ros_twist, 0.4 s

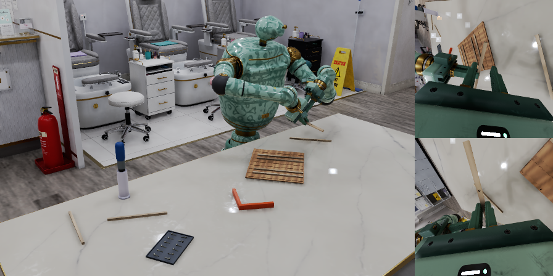R 530 -118 158, -1 69 -73, -10 -72 -68, 8. L 473 -59 195, 0 -71 -71, 0 71 -71, 30. Base. Camera 1693 -1598 816, -73 57 -38, 61 79 0

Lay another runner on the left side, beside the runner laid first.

right_twist: {linear: {x: 0.041, y: -0.140, z: -0.050}, angular: {x: -0.41, y: 0.91, z: -1.06}}
right_gripper: {position: 0.000}
left_twist: {linear: {x: 0.000, y: 0.142, z: 0.038}, angular: {x: 0.24, y: -0.01, z: -0.01}}
left_gripper: {position: 0.030}
cmd_vel: {linear: {x: 0.000, y: 0.000}, angular: {z: 0.000}}
